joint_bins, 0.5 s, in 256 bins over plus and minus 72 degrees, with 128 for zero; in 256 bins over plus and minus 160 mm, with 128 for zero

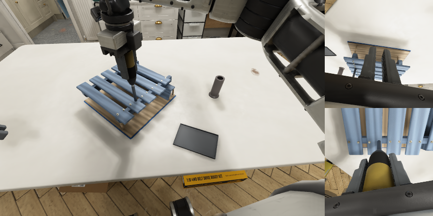R joints 100 12 -89 76 -81 96 14, 483 -17 222, 0 0 -100, 77 -64 0, 36. L joints 49 91 -45 121 108 -67 -32, 374 302 185, 25 -43 -87, 86 51 0, 12. Torso joints 350. Base. Head -15 49. Camera 115 -20 460, 64 -17 -75, -26 -97 0

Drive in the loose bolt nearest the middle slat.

128 128 128 128 128 128 128 47 128 128 128 128 128 128 128 28 128 128 128 128 128 128
